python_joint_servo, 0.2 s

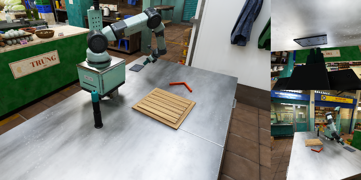R joints -50 66 23 88 25 49 41, 65 471 88, -69 6 -73, 1 -100 -9, 6. Camera 711 -725 649, -45 72 -53, 84 54 2
arm.servo_j([-0.879, 1.147, 0.409, 1.534, 0.444, 0.847, 0.711])
arm.gripper.move(0.006)

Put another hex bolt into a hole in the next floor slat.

arm.servo_j([-0.838, 1.071, 0.359, 1.610, 0.405, 0.817, 0.695])
arm.gripper.move(0.000)
